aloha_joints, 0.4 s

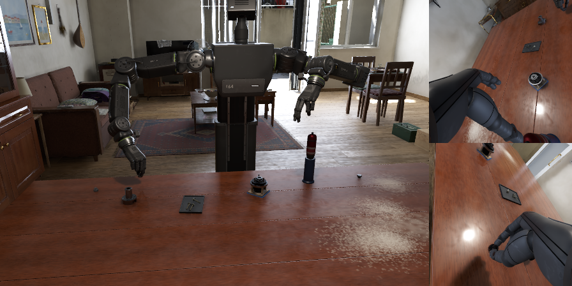R joints 8 88 -50 92 139 -29 -84, 375 -456 50, 0 0 -100, 72 70 0, 2, tips 13 28 104, 14 47 105, 5 37 56, -8 35 50, -18 34 45. L joints 61 64 -55 128 76 -68 15, 445 169 279, 0 0 -100, -71 71 0, 81, tips 13 10 103, 20 -89 104, 5 -90 105, -8 -33 56, -18 -33 50. Torso joints 750. Base. Camera 1563 -251 582, -94 8 -33, 8 100 -1
[1.059, 1.120, -0.962, 2.231, 1.322, -1.182, 0.260, 1.00, 0.013, 0.010, 0.103, 0.020, -0.089, 0.104, 0.005, -0.090, 0.105, -0.008, -0.033, 0.056, -0.018, -0.033, 0.050, 0.146, 1.540, -0.871, 1.599, 2.430, -0.505, -1.458, 0.02, 0.013, 0.028, 0.104, 0.014, 0.047, 0.105, 0.005, 0.037, 0.056, -0.008, 0.035, 0.050, -0.018, 0.034, 0.045, 0.750, 0.000, 0.000, 0.000]

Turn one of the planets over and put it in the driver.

[1.059, 1.120, -0.962, 2.230, 1.322, -1.182, 0.260, 0.99, 0.013, 0.010, 0.103, 0.019, -0.089, 0.104, 0.005, -0.090, 0.105, -0.008, -0.034, 0.055, -0.018, -0.033, 0.050, 0.148, 1.568, -0.867, 1.621, 2.444, -0.510, -1.451, 0.00, 0.014, 0.032, 0.103, 0.014, 0.043, 0.104, 0.005, 0.036, 0.056, -0.008, 0.034, 0.050, -0.018, 0.034, 0.044, 0.750, 0.000, 0.000, 0.000]
